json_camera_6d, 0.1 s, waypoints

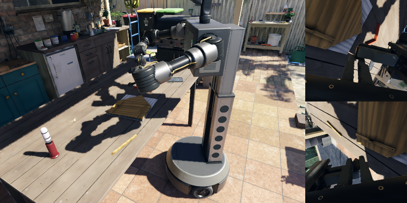R -85 -101 1319, 2 97 -25, 1 25 97, 15. L -60 -95 1305, 1 24 97, -5 -97 24, 10. Base. Camera 767, -4 -86 -51
{"right": {"position": [-0.085, -0.101, 1.319], "rotation": [-1.000, 0.026, 0.005, 0.012, 0.247, 0.969], "gripper": 0.015}, "left": {"position": [-0.060, -0.095, 1.305], "rotation": [-0.999, 0.047, 0.002, -0.045, -0.969, 0.244], "gripper": 0.010}, "base": [0.000, 0.000, 0.000]}

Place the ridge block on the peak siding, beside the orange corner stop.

{"right": {"position": [-0.085, -0.102, 1.318], "rotation": [-1.000, 0.025, 0.004, 0.010, 0.245, 0.970], "gripper": 0.000}, "left": {"position": [-0.060, -0.094, 1.305], "rotation": [-0.999, 0.048, 0.003, -0.046, -0.968, 0.246], "gripper": 0.026}, "base": [0.000, 0.000, 0.001]}
